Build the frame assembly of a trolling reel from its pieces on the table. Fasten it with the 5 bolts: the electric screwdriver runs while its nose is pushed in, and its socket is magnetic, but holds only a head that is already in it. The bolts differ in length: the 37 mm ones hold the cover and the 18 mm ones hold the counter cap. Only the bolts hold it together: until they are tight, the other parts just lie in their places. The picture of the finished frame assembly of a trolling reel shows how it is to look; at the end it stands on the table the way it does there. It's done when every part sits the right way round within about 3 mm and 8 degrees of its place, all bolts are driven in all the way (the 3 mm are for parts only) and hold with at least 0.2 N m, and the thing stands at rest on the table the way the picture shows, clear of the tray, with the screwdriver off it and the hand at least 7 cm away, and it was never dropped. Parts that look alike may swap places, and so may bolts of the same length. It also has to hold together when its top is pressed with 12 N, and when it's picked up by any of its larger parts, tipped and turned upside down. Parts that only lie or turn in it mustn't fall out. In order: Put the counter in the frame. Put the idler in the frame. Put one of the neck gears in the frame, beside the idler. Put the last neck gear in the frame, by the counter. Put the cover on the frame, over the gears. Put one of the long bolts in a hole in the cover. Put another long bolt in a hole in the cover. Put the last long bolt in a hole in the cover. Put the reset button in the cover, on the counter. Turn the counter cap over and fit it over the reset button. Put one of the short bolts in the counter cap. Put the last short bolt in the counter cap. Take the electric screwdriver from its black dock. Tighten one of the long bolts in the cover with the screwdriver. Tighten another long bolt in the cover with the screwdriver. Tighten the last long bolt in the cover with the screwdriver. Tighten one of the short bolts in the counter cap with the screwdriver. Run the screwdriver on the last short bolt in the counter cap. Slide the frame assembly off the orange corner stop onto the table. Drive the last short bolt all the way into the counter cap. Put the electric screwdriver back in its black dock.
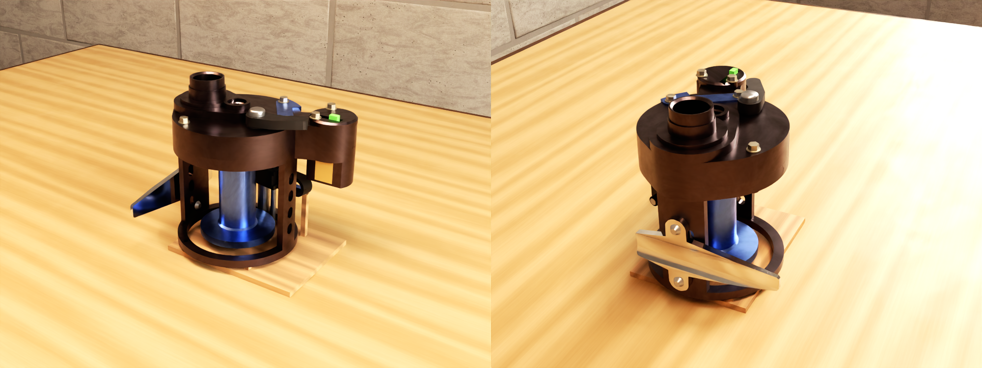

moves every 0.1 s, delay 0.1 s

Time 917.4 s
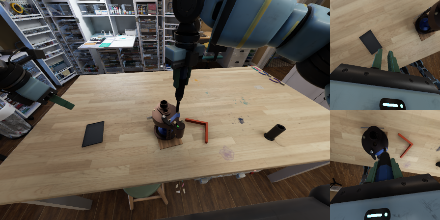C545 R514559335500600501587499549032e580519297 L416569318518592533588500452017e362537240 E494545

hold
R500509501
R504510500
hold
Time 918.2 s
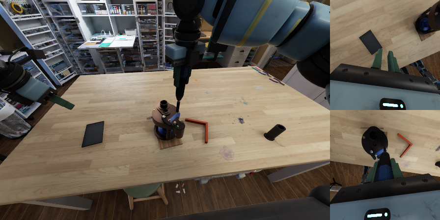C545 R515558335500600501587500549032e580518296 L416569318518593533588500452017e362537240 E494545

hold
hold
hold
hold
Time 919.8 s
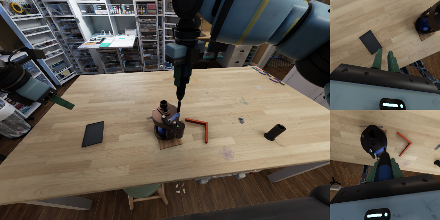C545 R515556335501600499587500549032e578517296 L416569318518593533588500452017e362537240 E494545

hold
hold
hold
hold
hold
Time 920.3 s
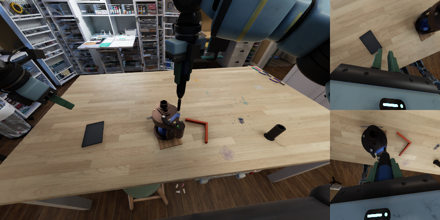C545 R515554335501600499587500549032e578517296 L416569318518593533588500452017e362537240 E494545

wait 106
R500500500502500500500
R500502500
R500503500
R500503500
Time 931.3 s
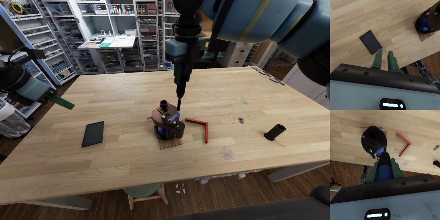C545 R515556335501600501587499549032e579518296 L416569318518592533588500452017e362537240 E494545

R500504499
R500503499
hold
hold
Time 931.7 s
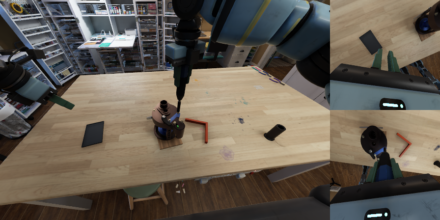C545 R515557335501600501587499549032e579518296 L416569318518593533588500452017e362537240 E494545

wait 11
R500499500500500501500
R500500501
R500501501
R500501500501500500500
hold
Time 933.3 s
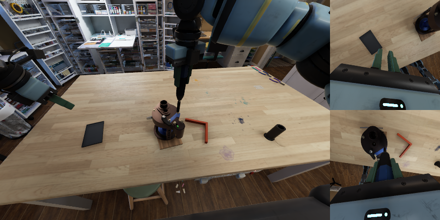C545 R515558335500600501587500549032e580519297 L416569318518593533588500452017e362537240 E494545

R501501500
hold
R500502500
R500503500
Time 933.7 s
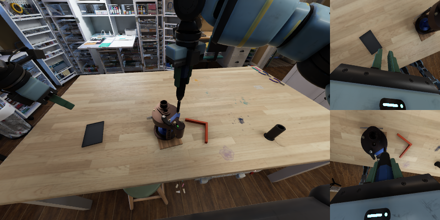C545 R515558335499600501587500549032e580519297 L416569318518592533588500452017e362537240 E494545

hold
R500504500
R500505501
R500505501
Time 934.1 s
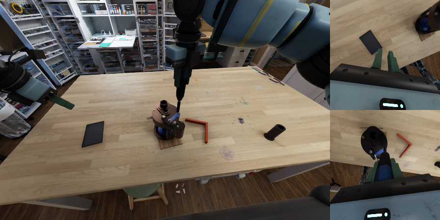C545 R515558335500600502587499549032e580519297 L416569318518592533588500452017e362537240 E494545

R499505500
R499505499
hold
hold
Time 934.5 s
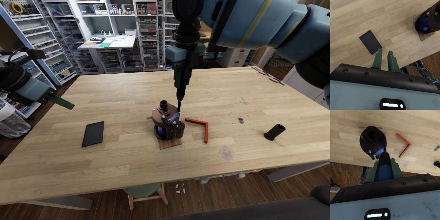C545 R515559335502600501587498549031e580519297 L416569318518592533588500452017e362537240 E494545

R498505502
hold
R499503502
R500503502
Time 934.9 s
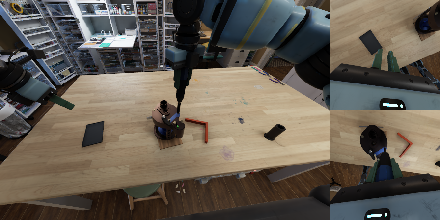C545 R515559335500600500587500549032e580520297 L416569318518592533588500452017e362537240 E494545

hold
R500503502
hold
R500503502
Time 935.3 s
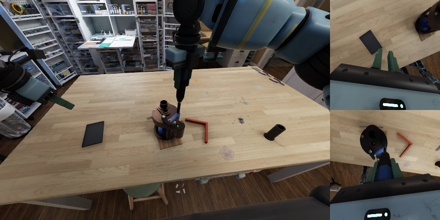C545 R515559335500600500587500549032e580520297 L416569318518592533588500452017e362537240 E494545

R500504502
hold
hold
hold
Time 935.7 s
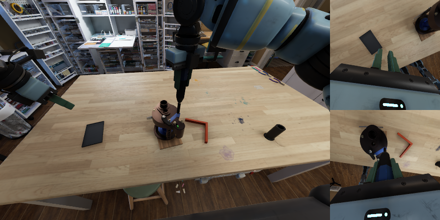C545 R515560335500600500587500549032e580520297 L416569318518592533588500452017e362537240 E494545

R499504502
hold
hold
hold
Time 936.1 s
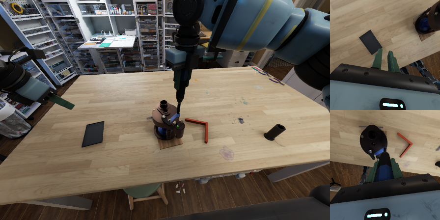C545 R515560335500600500587500549032e580520297 L416569318518592533588500452017e362537240 E494545

R499504502
hold
R500504502
hold
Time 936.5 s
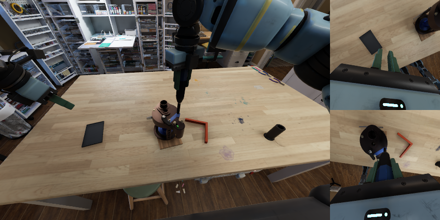C545 R515560335500600500587500549032e580520297 L416569318518592533588500452017e362537240 E494545

R500504502
hold
R500504501
R500504502
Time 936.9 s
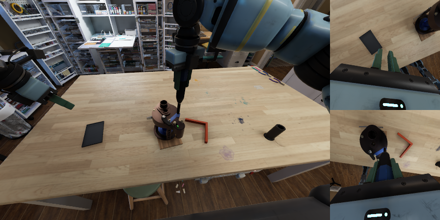C545 R515561335500600500587500549032e580521297 L416569318518592533588500452017e362537240 E494545

R499505502
hold
hold
hold
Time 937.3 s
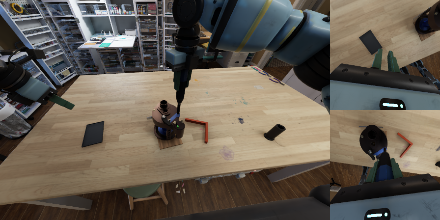C545 R515561335500600500587500549032e580521297 L416569318518592533588500452017e362537240 E494545

hold
R500504502
hold
R499505501
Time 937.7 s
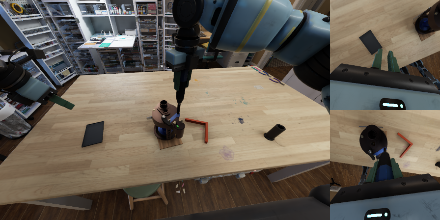C545 R515561335500600500587500549032e580521297 L416569318518592533588500452017e362537240 E494545

hold
hold
hold
hold
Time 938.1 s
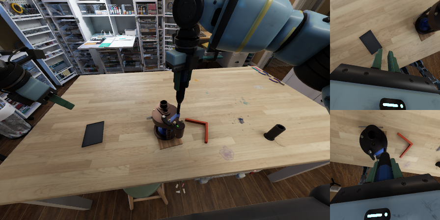C545 R515561335500600501587500549032e580521297 L416569318518592533588500452017e362537240 E494545

hold
hold
hold
hold
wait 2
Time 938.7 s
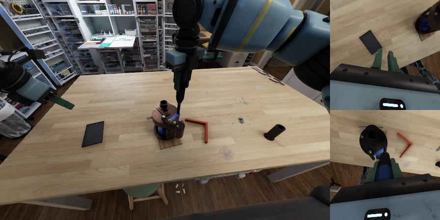C545 R515561335500600501587500549032e580521297 L416569318518592533588500452017e362537240 E494545

hold
hold
hold
hold
hold
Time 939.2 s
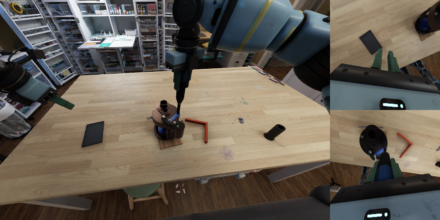C545 R515561335500600501587500549032e580521297 L416569318518592533588500452017e362537240 E494545

hold
hold
hold
hold
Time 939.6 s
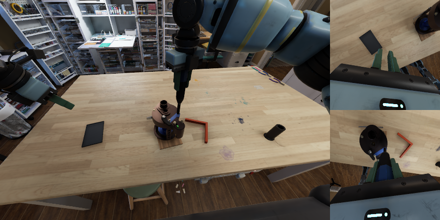C545 R515561335500600501587500549032e580521297 L416569318518592533588500452017e362537240 E494545

hold
hold
hold
hold
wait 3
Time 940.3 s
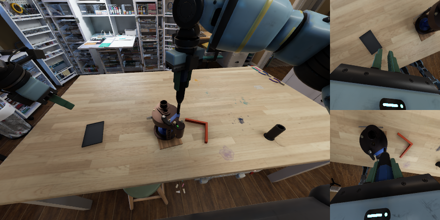C545 R515561335500600501587500549032e580521297 L416569318518592533588500452017e362537240 E494545

hold
hold
hold
hold
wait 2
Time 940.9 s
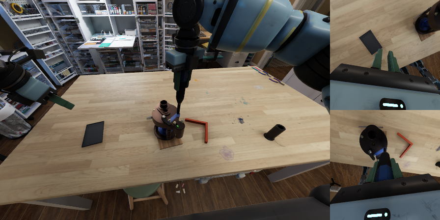C545 R515561335500600501587500549032e580521297 L416569318518592533588500452017e362537240 E494545

hold
hold
hold
hold
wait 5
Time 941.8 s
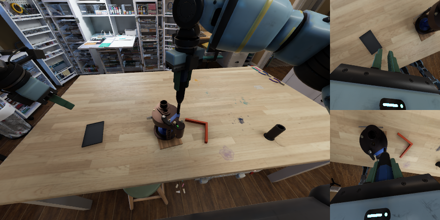C545 R515561335500600501587500549032e580521297 L416569318518592533588500452017e362537240 E494545

hold
hold
hold
hold
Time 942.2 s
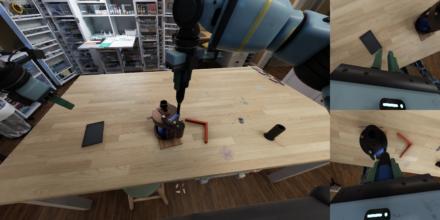C545 R515561335500600501587500549032e580521297 L416569318518592533588500452017e362537240 E494545

R500504502
R500498502
R499491501
R494487495e496490497
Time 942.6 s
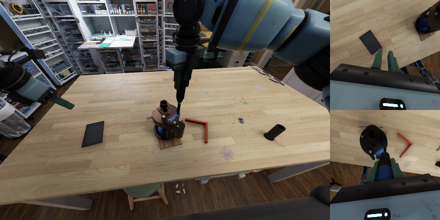C545 R515560335500600500587500549032e580520297 L416569318518593533588500452017e362537240 E494545

R487482487
R481484479
R479490476
R483496480
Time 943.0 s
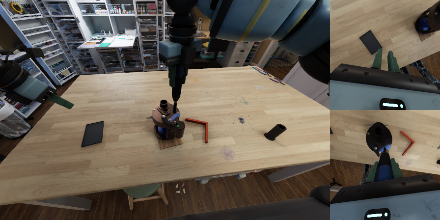C545 R508553327500600502587499549032e577515296 L416568318518592533588500452017e362537240 E494545

R488499487
R494500493
R498500497
hold
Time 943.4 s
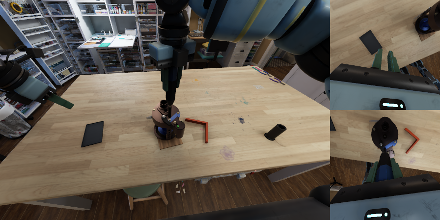C545 R504554323500600501587499549032e575515296 L416568318518592533588500452017e362537240 E494545

hold
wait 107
R500500500499500500500
R500502500498500500500
R500504499
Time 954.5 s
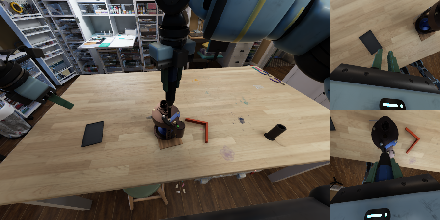C545 R504554323500600500587500549032e575515296 L416568318518593533588500452017e362537240 E494545

R500505500
R500503500
R500501500
hold
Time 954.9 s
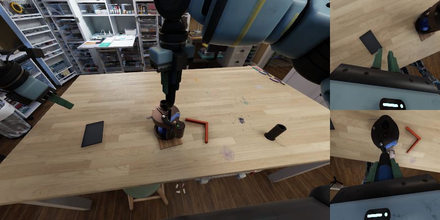C545 R504556323500600500587500549032e575516296 L416568318518593533588500452017e362537240 E494545

hold
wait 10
R500499499499500499500
R501499499
hold
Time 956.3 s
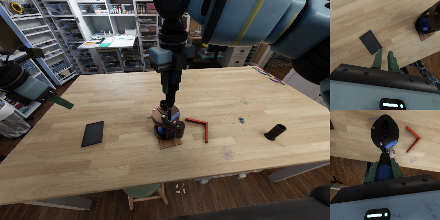C545 R505556323501600499587500549032e575516297 L416568318518593533588500452017e362537240 E494545

R501500500
R500500500
R500500500e500497499
R500501500
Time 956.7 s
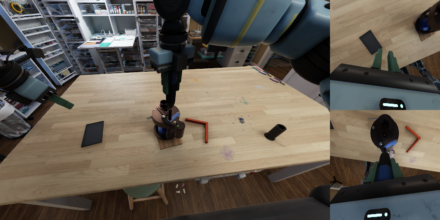C545 R505556323501600499587500549032e575516296 L416568318518592533588500452017e362537240 E494545

R500502500
R499503500
R499503500
R499504500
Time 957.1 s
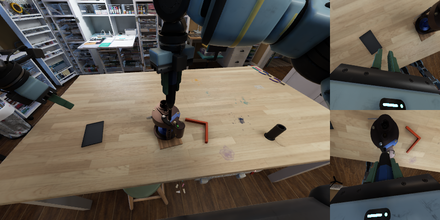C545 R504557323501600499587500549032e574516297 L416568318518592533588500452017e362537240 E494545

R500506500500501500500
R500506500
R500502500
hold
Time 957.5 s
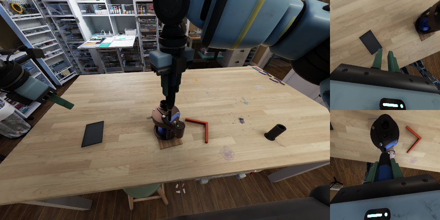C545 R504558323500600499588500548032e575517297 L416568318518592533588500452017e362537240 E494545

hold
hold
R500503500
hold
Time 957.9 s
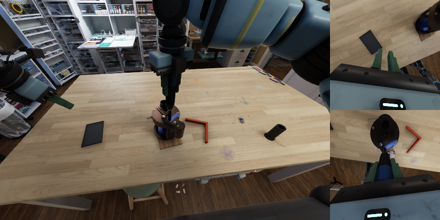C545 R504558323501600499588500548032e575517297 L416568318518592533588500452017e362537240 E494545

R501503500
hold
R501503500
hold
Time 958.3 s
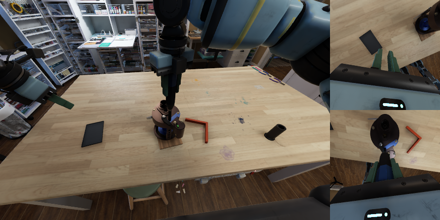C545 R504559323500600499588500548032e575517297 L416568318518592533588500452017e362537240 E494545

hold
R500504500
hold
hold
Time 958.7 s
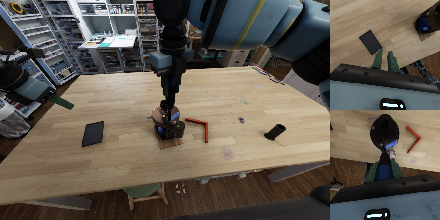C545 R504559323500600499588500548032e575517297 L416568318518592533588500452017e362537240 E494545

hold
R501504501
hold
hold
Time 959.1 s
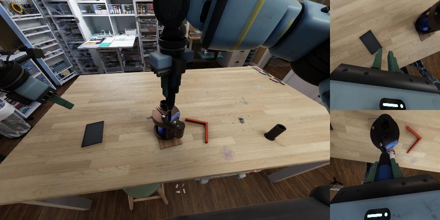C545 R504559323500600499588500548032e575517297 L416568318518592533588500452017e362537240 E494545

R500504500
hold
hold
hold
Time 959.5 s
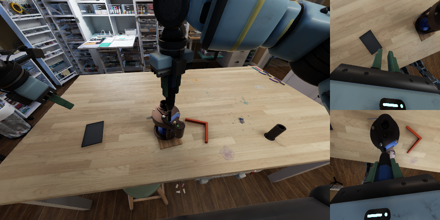C545 R504559323500600499588500548032e575517297 L416568318518592533588500452017e362537240 E494545

hold
R501504500
hold
hold
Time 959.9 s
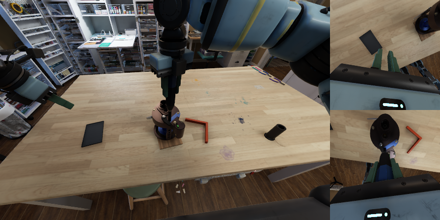C545 R504560323500600499588500548032e575518297 L416568318518592533588500452017e362537240 E494545

R500504500
hold
hold
R501504500
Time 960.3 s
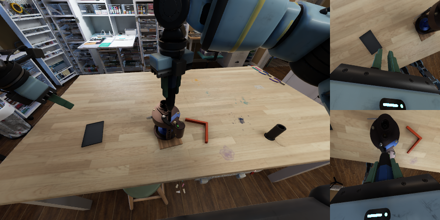C545 R504560323500600499588500548032e575518297 L416568318518592533588500452017e362537240 E494545

hold
hold
R500504500
hold
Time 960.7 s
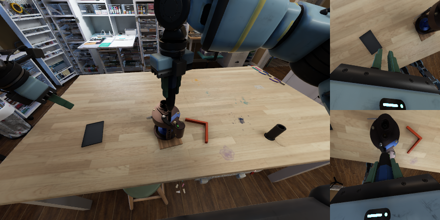C545 R504560323500600499588500548032e575518297 L416568318518592533588500452017e362537240 E494545

R501504500
R501504500
hold
hold
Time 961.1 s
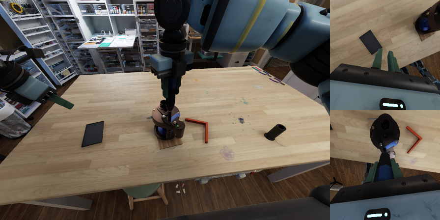C545 R504560323500600500587500549032e576518297 L416568318518592533588500452017e362537240 E494545

hold
hold
hold
hold
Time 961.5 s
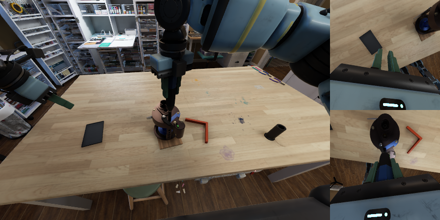C545 R504560323500600500588500548032e576518297 L416568318518592533588500452017e362537240 E494545

hold
hold
hold
hold
hold
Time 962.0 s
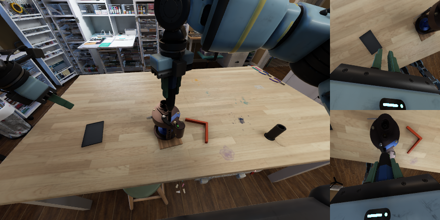C545 R504560323500600500588500548032e576518297 L416568318518592533588500452017e362537240 E494545

hold
hold
hold
hold
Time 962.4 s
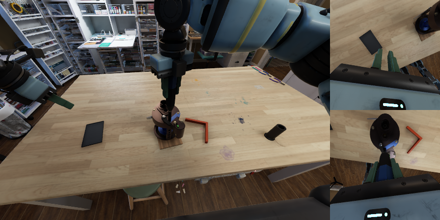C545 R504560323500600500588500548032e576518297 L416568318518592533588500452017e362537240 E494545

hold
hold
hold
hold
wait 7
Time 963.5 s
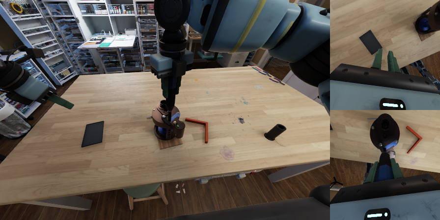C545 R504560323500600500588500548032e576518297 L416568318518592533588500452017e362537240 E494545

hold
hold
hold
hold
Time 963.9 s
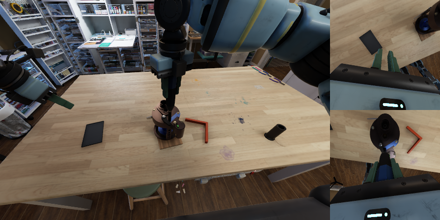C545 R504560323500600500588500548032e576518297 L416568318518592533588500452017e362537240 E494545

hold
hold
hold
hold
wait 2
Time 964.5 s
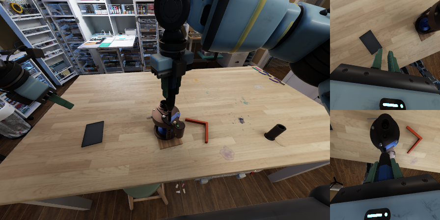C545 R504560323500600500588500548032e576518297 L416568318518592533588500452017e362537240 E494545

hold
hold
hold
hold
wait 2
